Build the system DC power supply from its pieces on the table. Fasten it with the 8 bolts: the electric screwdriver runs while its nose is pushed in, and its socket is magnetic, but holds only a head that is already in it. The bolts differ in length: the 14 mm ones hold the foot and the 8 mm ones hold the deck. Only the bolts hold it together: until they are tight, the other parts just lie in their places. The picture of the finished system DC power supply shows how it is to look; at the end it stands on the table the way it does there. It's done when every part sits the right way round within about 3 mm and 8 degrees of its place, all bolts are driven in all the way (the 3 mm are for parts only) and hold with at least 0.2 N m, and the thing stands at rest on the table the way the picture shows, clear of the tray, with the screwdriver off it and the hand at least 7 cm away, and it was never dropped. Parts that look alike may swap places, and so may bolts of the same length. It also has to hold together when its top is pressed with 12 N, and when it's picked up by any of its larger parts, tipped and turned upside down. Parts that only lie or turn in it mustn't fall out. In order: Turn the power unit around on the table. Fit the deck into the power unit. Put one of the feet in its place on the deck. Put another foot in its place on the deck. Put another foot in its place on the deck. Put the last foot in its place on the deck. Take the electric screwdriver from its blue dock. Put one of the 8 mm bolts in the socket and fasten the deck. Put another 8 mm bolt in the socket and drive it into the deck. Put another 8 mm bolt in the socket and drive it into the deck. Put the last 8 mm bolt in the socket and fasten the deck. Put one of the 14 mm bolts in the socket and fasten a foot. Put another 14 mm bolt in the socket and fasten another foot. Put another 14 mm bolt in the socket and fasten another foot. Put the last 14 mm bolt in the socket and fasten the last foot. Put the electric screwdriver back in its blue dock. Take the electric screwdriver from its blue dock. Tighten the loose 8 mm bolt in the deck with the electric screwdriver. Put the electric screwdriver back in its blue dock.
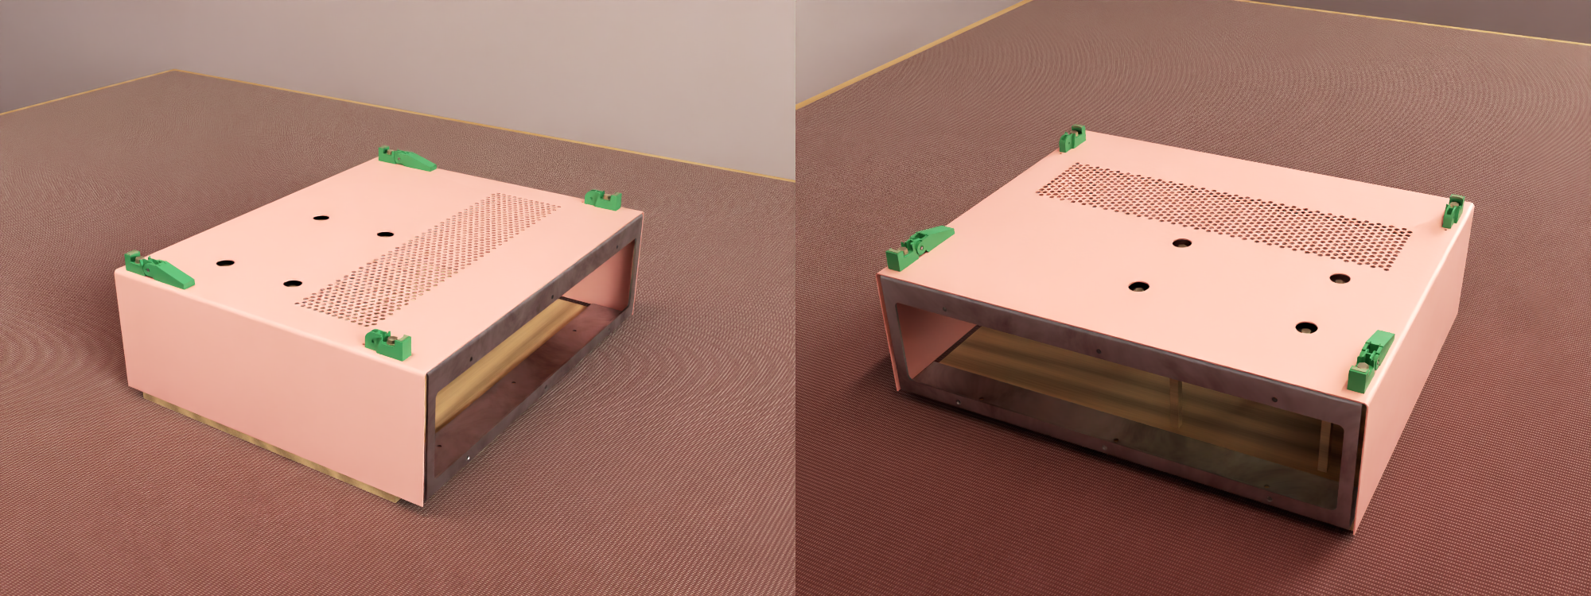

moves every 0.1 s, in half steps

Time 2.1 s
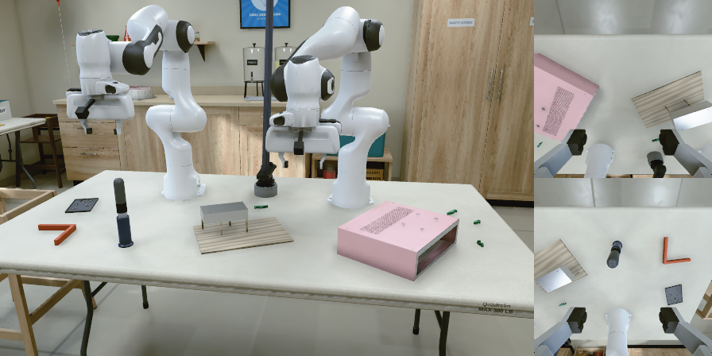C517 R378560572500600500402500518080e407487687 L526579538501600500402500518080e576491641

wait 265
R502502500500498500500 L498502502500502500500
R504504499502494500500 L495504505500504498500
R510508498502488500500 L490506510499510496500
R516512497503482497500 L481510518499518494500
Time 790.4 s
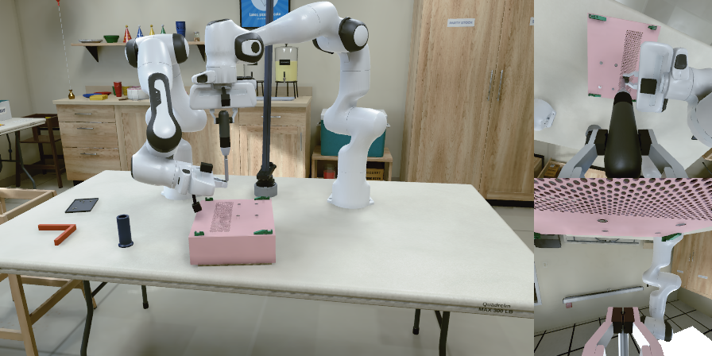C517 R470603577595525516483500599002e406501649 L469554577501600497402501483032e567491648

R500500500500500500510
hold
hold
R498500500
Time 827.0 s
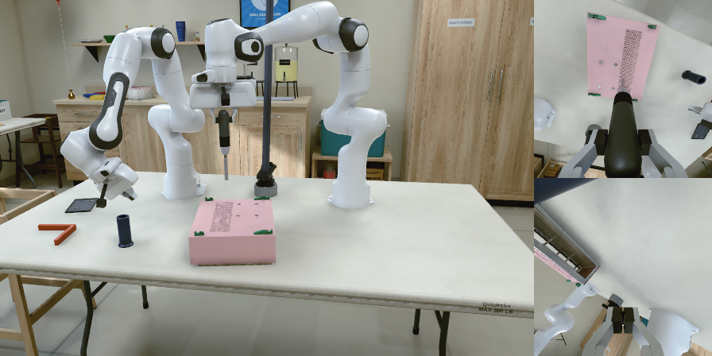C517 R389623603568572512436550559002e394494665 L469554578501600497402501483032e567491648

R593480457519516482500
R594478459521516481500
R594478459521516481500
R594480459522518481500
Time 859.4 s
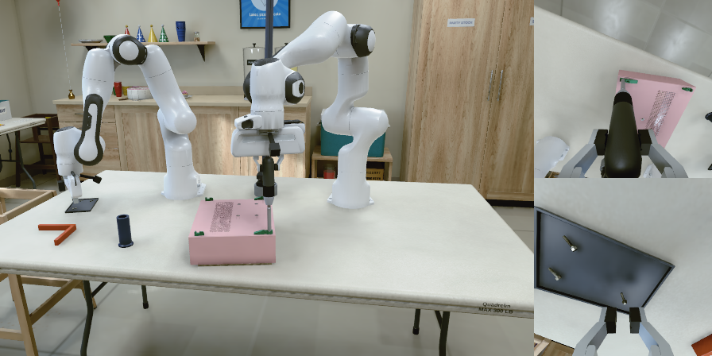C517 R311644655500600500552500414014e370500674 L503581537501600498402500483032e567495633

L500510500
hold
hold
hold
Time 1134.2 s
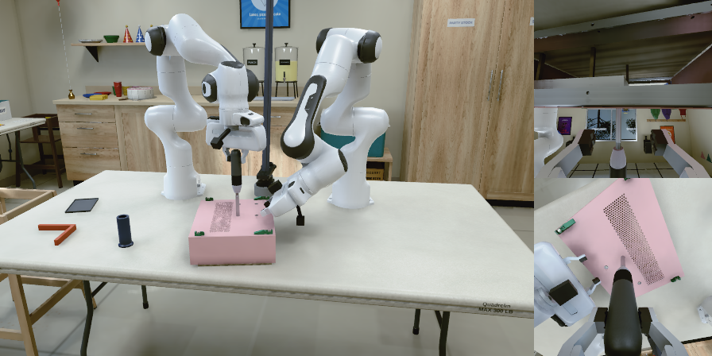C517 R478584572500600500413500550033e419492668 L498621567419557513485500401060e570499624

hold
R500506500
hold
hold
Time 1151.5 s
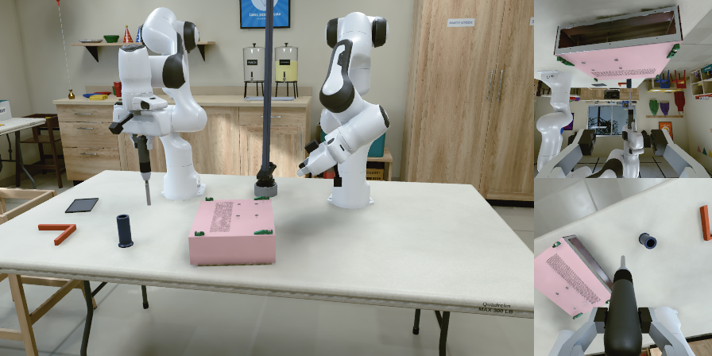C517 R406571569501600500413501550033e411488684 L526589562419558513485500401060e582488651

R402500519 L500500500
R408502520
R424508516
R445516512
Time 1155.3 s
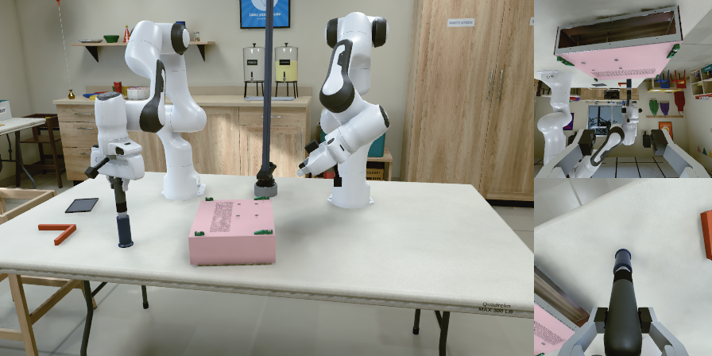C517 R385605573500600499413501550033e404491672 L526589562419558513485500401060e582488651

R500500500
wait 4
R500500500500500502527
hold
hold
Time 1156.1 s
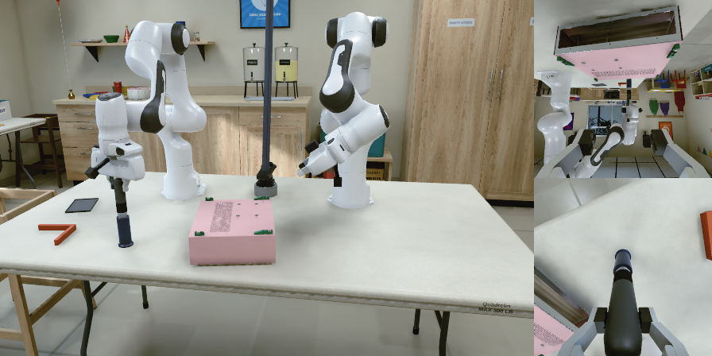C517 R386605573500600499413500550033e404491671 L526589562419558513485500401060e582488651

hold
hold
hold
hold
R500490502
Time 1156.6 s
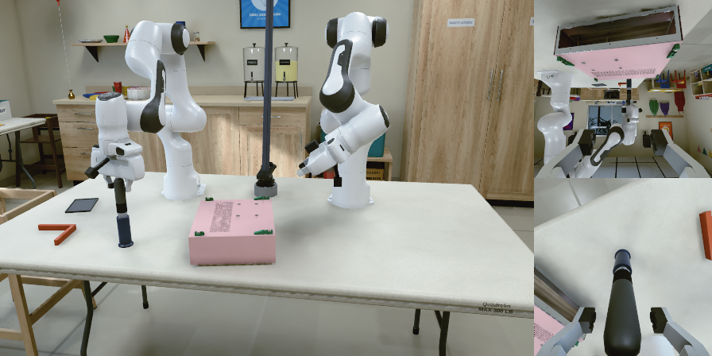C517 R385605573499600499413500550060e404491671 L526589562419558513485500401060e582488651

R500476502
R498454500
R498440500
R500430500
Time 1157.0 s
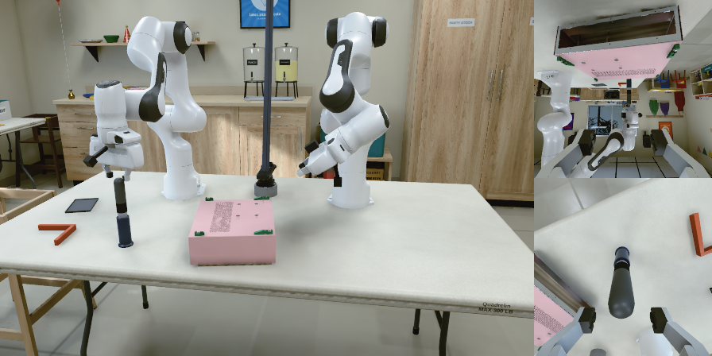C517 R385595573499600498413500550060e406489677 L526589562419558513485500401060e582488651

R500430500
R500444500
R500466500
R500486500
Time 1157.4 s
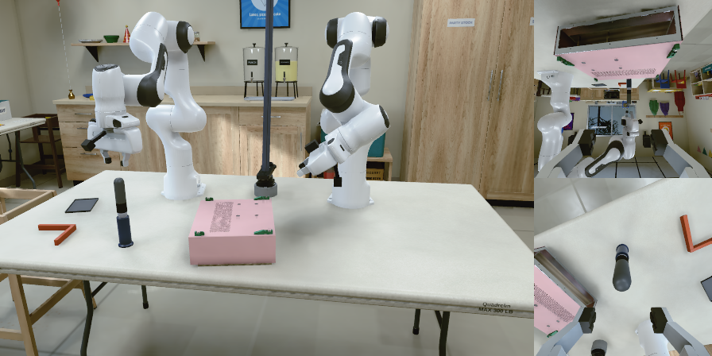C517 R385584573499600498413500550060e407488682 L526589562419558513485500401060e582488651

hold
R500500500
hold
hold
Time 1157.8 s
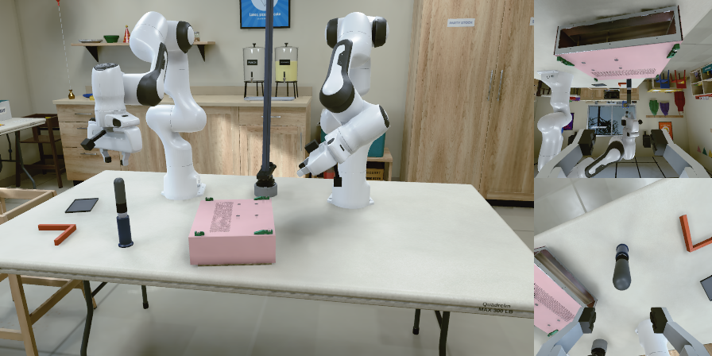C517 R385584573499600499413500550060e407488683 L526589562419558513485500401060e582488651

hold
hold
hold
hold
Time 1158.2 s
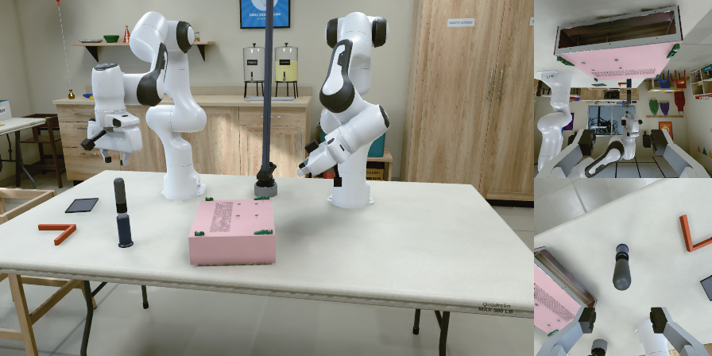C517 R385584573499600499413500550060e407488683 L526589562419558513485500401060e582488651

done
